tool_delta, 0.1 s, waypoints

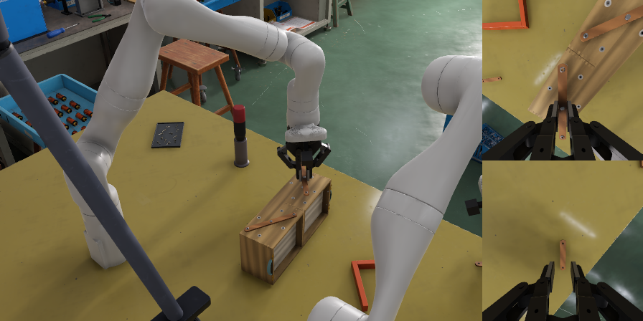R 552 862 815, -3 100 3, 17 -2 99, 26. L 124 770 984, 4 100 -1, -100 4 1, 12. Camera 945, -2 60 80, 100 4 0

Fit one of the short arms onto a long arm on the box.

R492500520503497500500 L501502516499499500496
